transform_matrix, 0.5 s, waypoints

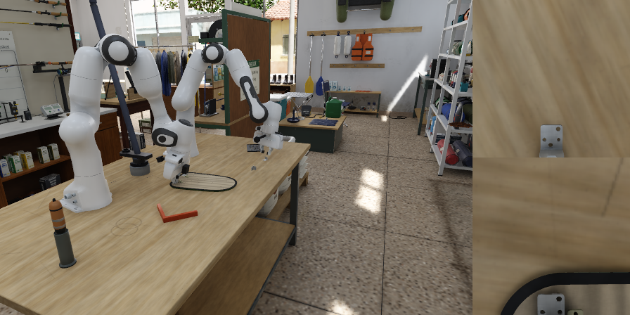R 273 -66 37, -27 -2 -96, -13 99 1, 21. L 543 437 48, -11 -23 -97, -92 40 1, 33. Camera 1134 -1221 605, -40 86 -32, 91 42 -2
right matrix: -0.954 -0.132 -0.268 0.273 -0.131 0.991 -0.022 -0.066 0.268 0.014 -0.963 0.037; gripper: 0.021
left matrix: -0.384 -0.917 -0.112 0.543 -0.887 0.400 -0.233 0.437 0.258 0.010 -0.966 0.048; gripper: 0.033

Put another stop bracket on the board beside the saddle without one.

right matrix: -0.958 -0.131 -0.255 0.274 -0.131 0.991 -0.018 -0.066 0.255 0.016 -0.967 0.034; gripper: 0.018
left matrix: -0.384 -0.917 -0.112 0.543 -0.887 0.400 -0.233 0.437 0.258 0.009 -0.966 0.048
